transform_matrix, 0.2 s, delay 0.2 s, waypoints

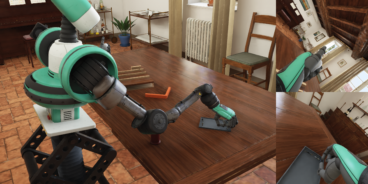R 648 -295 9, 4 -4 -100, 64 -77 6, 2, tips 18 34 106, 18 59 108, 6 43 75, -10 41 66, -22 39 60. L 485 545 264, 96 -17 24, -14 -98 -11, 0, tips 69 -94 79, 21 -35 77, 5 -29 66, -11 -27 62, -26 -32 68. Base. Camera -230 -1033 706, 44 79 -41, 86 -50 -4
right matrix: 0.770 0.637 0.042 0.648 0.638 -0.769 -0.040 -0.295 0.007 0.058 -0.998 0.009; gripper: 0.002; thumb: 0.018 0.034 0.106; index: 0.018 0.059 0.108; middle: 0.006 0.043 0.075; ring: -0.010 0.041 0.066; little: -0.022 0.039 0.060
left matrix: -0.254 -0.143 0.957 0.485 -0.075 -0.983 -0.167 0.545 0.964 -0.114 0.239 0.264; gripper: 0.000; thumb: 0.069 -0.094 0.079; index: 0.021 -0.035 0.077; middle: 0.005 -0.029 0.066; ring: -0.011 -0.027 0.062; little: -0.026 -0.032 0.068
base: 0.000 0.000 0.000

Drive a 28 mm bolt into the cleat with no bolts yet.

right matrix: 0.771 0.636 0.044 0.656 0.637 -0.770 -0.042 -0.292 0.007 0.060 -0.998 0.003; thumb: 0.018 0.035 0.107; ring: -0.010 0.040 0.066; little: -0.021 0.039 0.059
left matrix: -0.258 -0.142 0.956 0.485 -0.069 -0.984 -0.165 0.546 0.964 -0.108 0.244 0.258; thumb: 0.064 -0.095 0.080; index: 0.021 -0.035 0.071; middle: 0.005 -0.031 0.059; ring: -0.011 -0.028 0.057; little: -0.027 -0.033 0.065
